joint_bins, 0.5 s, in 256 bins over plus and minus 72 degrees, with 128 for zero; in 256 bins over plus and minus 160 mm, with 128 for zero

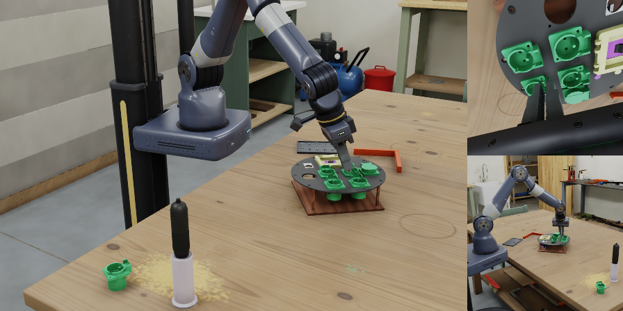R joints 30 45 80 23 46 -75, 554 -214 110, 30 15 -94, -50 87 -2, 6. Torso joints 467. Base. Camera 808 -1482 652, -37 85 -38, 92 39 -2

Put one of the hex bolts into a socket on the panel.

129 130 126 130 129 127 9 128 128 128 128
